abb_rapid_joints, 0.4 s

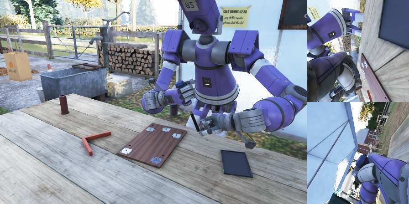R joints 62 4 -29 89 119 -51 24, 476 133 288, -56 72 41, 81 58 8, 0, tips 35 64 102, 20 37 68, 6 36 68, -9 33 62. L joints 74 53 -46 88 128 -83 -163, 482 147 94, 38 -80 -46, 92 38 9, 0, tips 18 -41 106, 19 -54 107, 7 -45 63, -10 -43 56. Torso joints 352. Base. Camera 1186 430 498, -77 -54 -35, -58 82 0
T_ROB_R: MoveAbsJ [61.9,4.0,-29.2,89.2,119.0,-50.6,24.4], vmax, fine, tool0;
T_ROB_R: g_MoveTo 0.0;
T_ROB_R: Set_thumb [35.1,63.8,102.3];
T_ROB_R: Set_index [20.2,37.4,68.4];
T_ROB_R: Set_middle [5.7,36.4,68.0];
T_ROB_R: Set_ring [-9.3,33.0,62.1];
T_ROB_L: MoveAbsJ [73.7,52.9,-46.3,87.8,127.7,-83.1,-162.8], vmax, fine, tool0;
T_ROB_L: g_MoveTo 0.0;
T_ROB_L: Set_thumb [18.2,-41.3,105.8];
T_ROB_L: Set_index [18.9,-53.8,107.3];
T_ROB_L: Set_middle [6.6,-45.0,63.0];
T_ROB_L: Set_ring [-10.0,-43.1,55.9];
Set_torso [351.9];
Set_base [0.0,0.0,0.0];

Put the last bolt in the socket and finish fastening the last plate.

T_ROB_R: MoveAbsJ [62.0,4.0,-29.3,89.3,118.9,-50.6,24.5], vmax, fine, tool0;
T_ROB_R: Set_thumb [34.3,65.9,101.5];
T_ROB_R: Set_index [21.7,44.5,57.4];
T_ROB_R: Set_middle [4.7,44.4,58.0];
T_ROB_R: Set_ring [-10.1,44.2,53.4];
T_ROB_L: MoveAbsJ [73.7,52.9,-46.2,87.9,127.7,-83.1,-162.7], vmax, fine, tool0;
T_ROB_L: Set_thumb [18.6,-46.3,103.1];
T_ROB_L: Set_index [19.8,-49.2,104.4];
T_ROB_L: Set_middle [6.4,-44.2,63.5];
T_ROB_L: Set_ring [-10.0,-42.7,56.7];
